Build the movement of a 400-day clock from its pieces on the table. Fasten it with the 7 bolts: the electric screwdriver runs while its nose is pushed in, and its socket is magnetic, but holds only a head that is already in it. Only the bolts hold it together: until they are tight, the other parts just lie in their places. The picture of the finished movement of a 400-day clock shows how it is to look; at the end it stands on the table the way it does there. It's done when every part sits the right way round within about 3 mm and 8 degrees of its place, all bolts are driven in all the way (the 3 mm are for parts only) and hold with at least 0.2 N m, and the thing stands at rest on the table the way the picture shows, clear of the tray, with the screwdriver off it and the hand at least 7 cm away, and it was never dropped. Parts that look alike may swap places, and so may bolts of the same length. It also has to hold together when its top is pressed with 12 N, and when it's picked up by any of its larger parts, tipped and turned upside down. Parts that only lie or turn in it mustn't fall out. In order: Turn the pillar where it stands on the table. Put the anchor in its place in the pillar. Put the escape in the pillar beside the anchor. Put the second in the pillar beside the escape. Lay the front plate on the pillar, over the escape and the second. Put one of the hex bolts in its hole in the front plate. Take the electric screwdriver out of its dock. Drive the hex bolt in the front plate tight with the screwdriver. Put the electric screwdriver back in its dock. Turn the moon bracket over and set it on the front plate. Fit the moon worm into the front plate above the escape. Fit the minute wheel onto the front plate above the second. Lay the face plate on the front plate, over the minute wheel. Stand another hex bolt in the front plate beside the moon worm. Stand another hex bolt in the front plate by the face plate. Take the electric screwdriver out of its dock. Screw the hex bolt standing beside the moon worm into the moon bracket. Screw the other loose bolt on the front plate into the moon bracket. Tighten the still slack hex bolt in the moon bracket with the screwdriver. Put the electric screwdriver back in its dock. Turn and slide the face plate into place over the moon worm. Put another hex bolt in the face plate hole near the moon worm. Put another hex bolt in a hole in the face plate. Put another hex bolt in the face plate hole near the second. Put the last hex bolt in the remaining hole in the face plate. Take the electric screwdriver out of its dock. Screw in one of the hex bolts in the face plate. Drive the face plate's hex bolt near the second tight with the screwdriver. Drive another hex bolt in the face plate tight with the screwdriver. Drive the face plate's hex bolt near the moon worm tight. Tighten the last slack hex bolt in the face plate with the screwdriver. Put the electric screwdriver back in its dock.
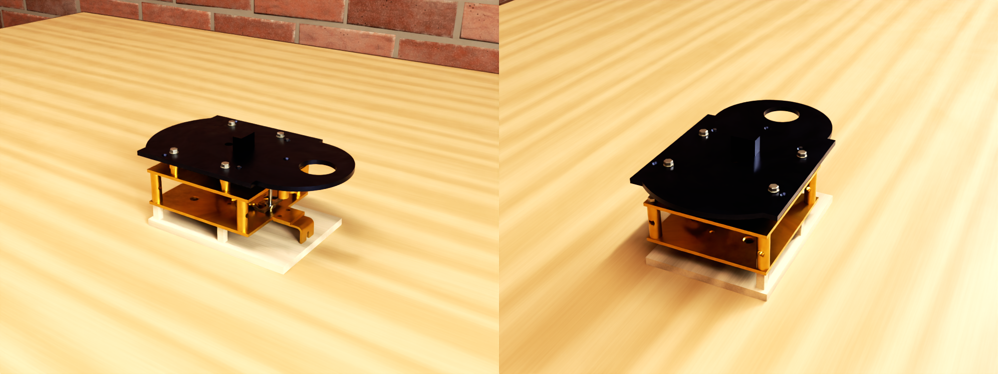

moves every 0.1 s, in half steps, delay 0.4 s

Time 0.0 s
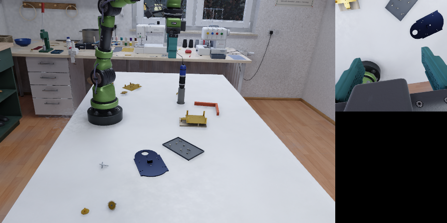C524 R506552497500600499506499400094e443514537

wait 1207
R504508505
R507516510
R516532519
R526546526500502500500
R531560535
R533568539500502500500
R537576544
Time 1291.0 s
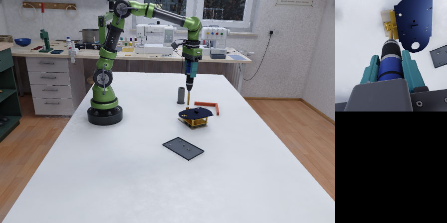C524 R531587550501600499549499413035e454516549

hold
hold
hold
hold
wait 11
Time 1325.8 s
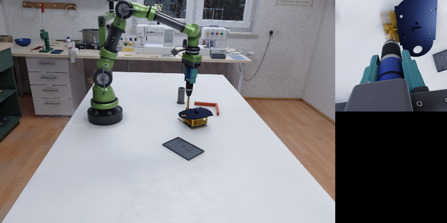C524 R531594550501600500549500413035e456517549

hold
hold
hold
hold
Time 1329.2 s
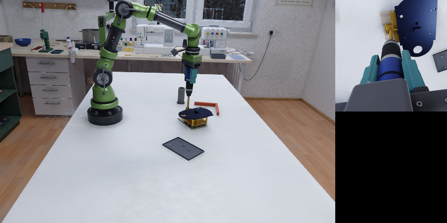C524 R531594550501600500549500413035e456517549

R481500489508498486500
R476502485511498481500
R476502485512500479500
R481500489509500484500
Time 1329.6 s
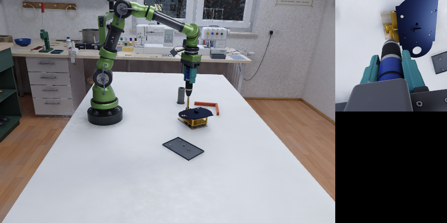C524 R530594549504600501553499415035e453516548

R495498496501500496500
R508494503495500506500
R517492507493500513500
R520490510491500516500
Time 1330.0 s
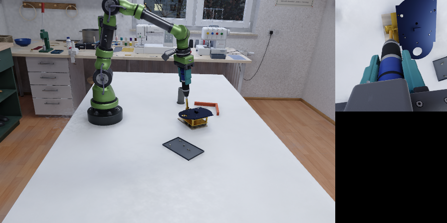C524 R525594546518598509554499416035e442513545

R525488513490500517500
R523490512491500516500
R513494507
R503498502
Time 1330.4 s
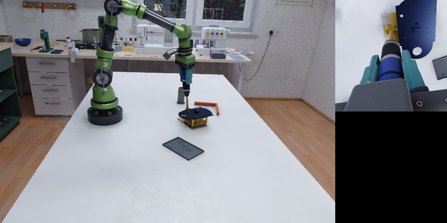C524 R528593547509599505554499416035e448514546

hold
hold
hold
hold
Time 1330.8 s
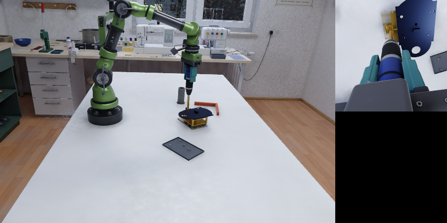C524 R531592549502600501554500416035e455516548

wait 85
R503492500
R510474500
R524456498499504502500
R556450491499508502500
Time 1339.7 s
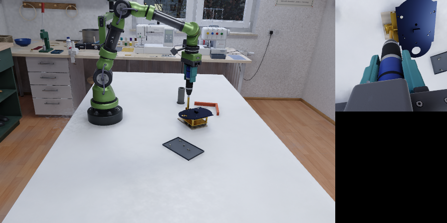C524 R531592549502600501554500416035e455516548

R575458488497508500500
R550478492
R517492500500502500500
hold
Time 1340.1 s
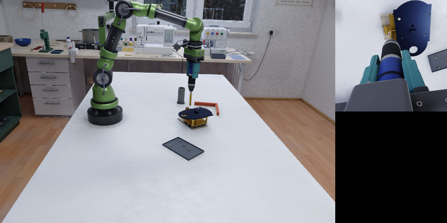C524 R537584548501600501551500414035e460518549

hold
hold
hold
hold
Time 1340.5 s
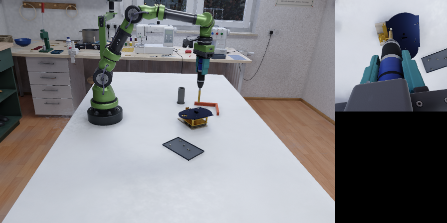C524 R544582547501600500549499413035e466521549

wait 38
R501502498
R500514497
R500524497
R498530499
R498528499
hold
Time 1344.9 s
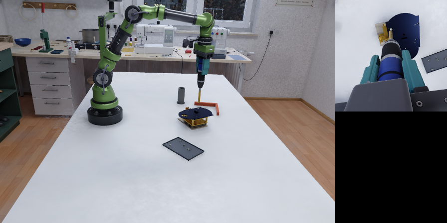C524 R544583547501600500549499413035e466521549

hold
R500498500
hold
hold
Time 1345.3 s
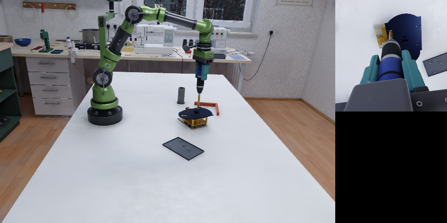C524 R543589547501600500549499413035e467521549

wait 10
R502496501
hold
hold
hold
hold
hold
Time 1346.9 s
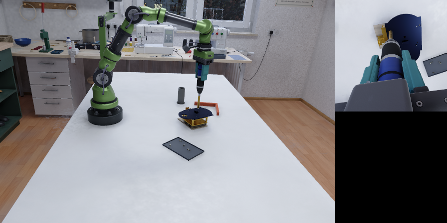C524 R544589547501600500549499413035e467522549

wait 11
R500500500
hold
R500502500
R500504500
R500504500
R500504500
R500506500
R500508500
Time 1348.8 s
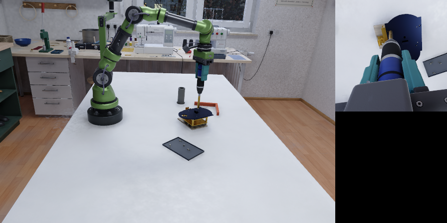C524 R544589547501600500549499413035e467522549

hold
hold
hold
hold
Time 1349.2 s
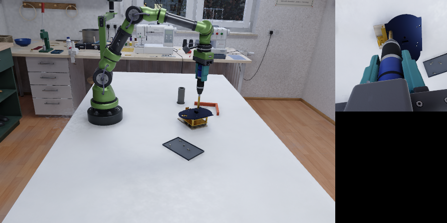C524 R544590547501600500549499413035e467522549

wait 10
R498500499
R498494499
R501486498
R501476498
R500472500
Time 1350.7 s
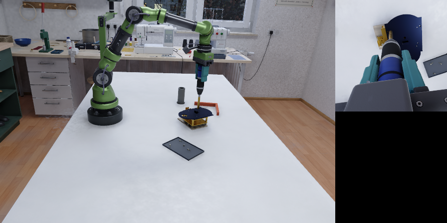C524 R544590547501600500549499413035e467522549

R499464502
R499462502
R500476500
hold
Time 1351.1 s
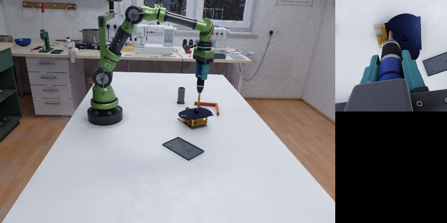C524 R544586547501600500549500413035e466521549

hold
hold
hold
hold
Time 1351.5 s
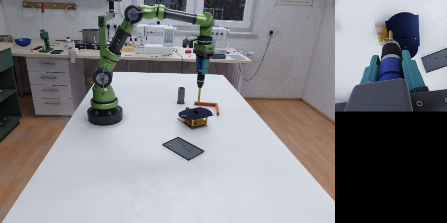C524 R544582547501600500549499413035e466521549

hold
hold
hold
hold
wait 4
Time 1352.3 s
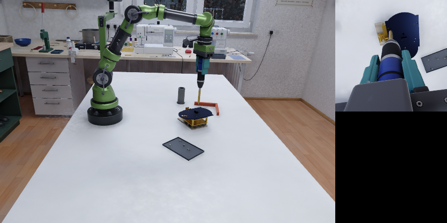C524 R544582547501600500549499413035e466521549

hold
hold
hold
hold
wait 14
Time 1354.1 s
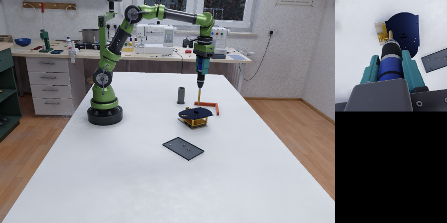C524 R544582547501600500549499413035e466521549

hold
hold
hold
hold
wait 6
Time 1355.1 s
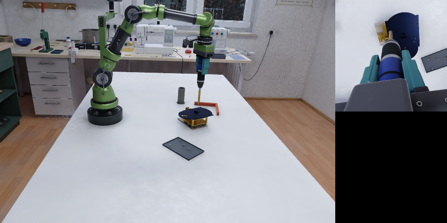C524 R544582547501600500549499413035e466521549

hold
hold
hold
hold
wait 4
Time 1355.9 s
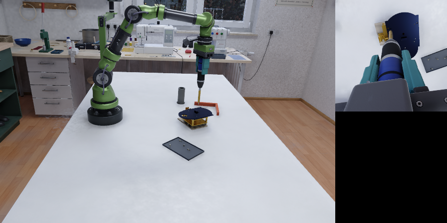C524 R544582547501600500549499413035e466521549

R489502505
R456516520
R434524529
R454514519
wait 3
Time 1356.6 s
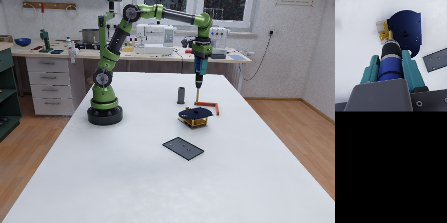C524 R537584550501600500549499413035e458518549

hold
R500498500
hold
hold
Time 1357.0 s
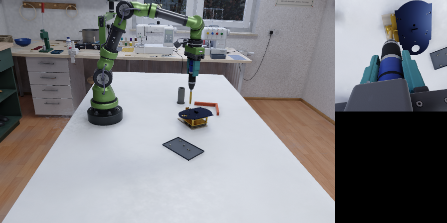C524 R534585551501600500549499413035e457517549

hold
hold
hold
hold
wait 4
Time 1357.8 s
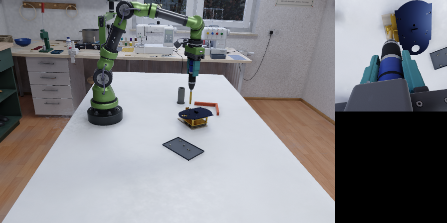C524 R534586551501600500549499413035e457517549

hold
hold
hold
hold
hold
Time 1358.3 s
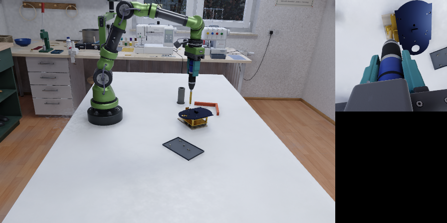C524 R534586551501600500549499413035e457517549

hold
hold
hold
hold
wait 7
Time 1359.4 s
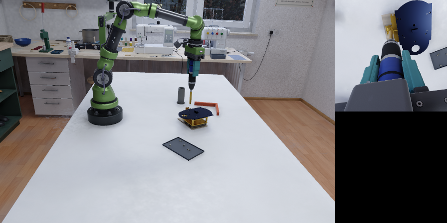C524 R534586551501600500549499413035e457517549

hold
hold
hold
hold
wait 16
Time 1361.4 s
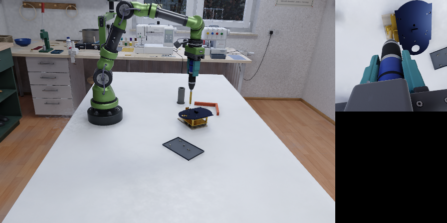C524 R534586551501600500549499413035e457517549

hold
hold
hold
hold
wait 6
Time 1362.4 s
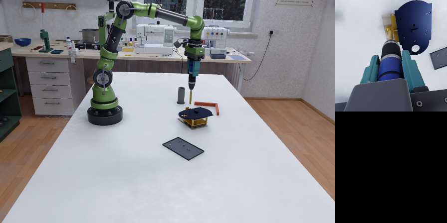C524 R534586551501600500549499413035e457517549

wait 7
R500502500
R499512502
R497520500
R499520502
R500514500
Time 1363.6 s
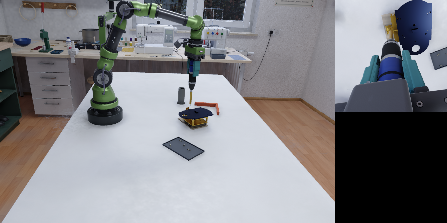C524 R534586551501600500549499413035e457517549

R500506500
R500500500
R500498500
hold
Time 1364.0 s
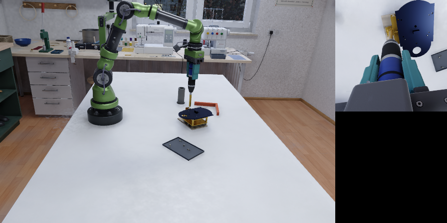C524 R534590551501600500549499413035e457517549

hold
hold
hold
hold
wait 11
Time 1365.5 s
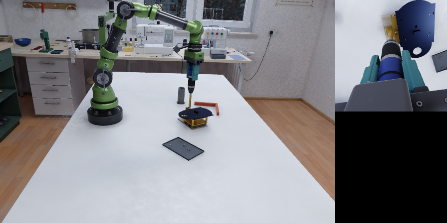C524 R534590551501600500549499413035e458517549

hold
hold
hold
hold
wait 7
